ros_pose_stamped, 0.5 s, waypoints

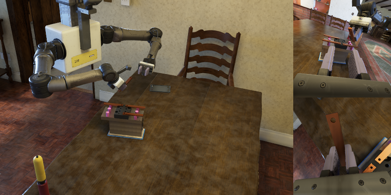R 484 -65 238, -3 67 -74, 97 -15 -18, 15. L 457 146 247, 44 -89 11, -90 -42 11, 31. Base. Camera 1516 -1132 1046, -54 67 -51, 77 64 4
right_pose: {position: {x: 0.4839, y: -0.0654, z: 0.2377}, orientation: {x: -0.730, y: -0.583, z: -0.210, w: 0.290}}
right_gripper: {position: 0.0154}
left_pose: {position: {x: 0.4569, y: 0.1463, z: 0.2469}, orientation: {x: 0.585, y: -0.320, z: 0.608, w: 0.430}}
left_gripper: {position: 0.0315}
base: {forward: 0.0000, left: 0.0000, turn_left: 0.000}

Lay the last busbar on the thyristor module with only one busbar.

right_pose: {position: {x: 0.5022, y: -0.1438, z: 0.2304}, orientation: {x: -0.878, y: -0.443, z: -0.106, w: 0.144}}
right_gripper: {position: 0.0063}
left_pose: {position: {x: 0.4742, y: 0.2181, z: 0.2510}, orientation: {x: 0.777, y: -0.335, z: 0.473, w: 0.246}}
